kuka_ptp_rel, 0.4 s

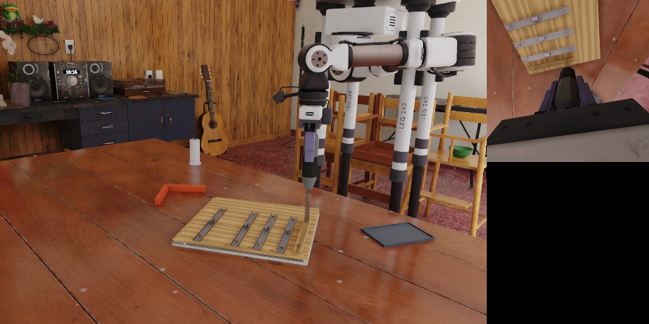R joints -72 97 91 116 -96 -87 23, 665 106 201, -1 1 -100, -92 -39 0, 34. Torso joints 679. Base. Camera 1497 557 439, -76 -60 -27, -62 78 2

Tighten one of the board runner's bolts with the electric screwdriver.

PTP_REL {A1 0.11, A2 -0.46, A3 0.56, A4 -0.09, A5 0.63, A6 0.28, A7 0.00}
GRIP(0.0)
